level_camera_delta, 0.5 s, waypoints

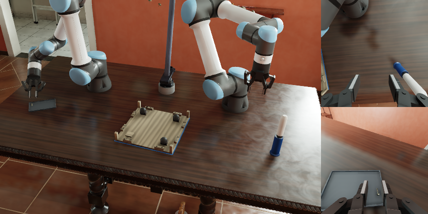R -722 1010 1622, 10 54 -84, -97 -12 -19, 26. L 448 799 1325, 0 100 0, 94 1 -33, 56. Camera 1075, 0 56 83, 100 -1 0

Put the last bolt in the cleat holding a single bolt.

R487516505495510500499 L500500500500500500500
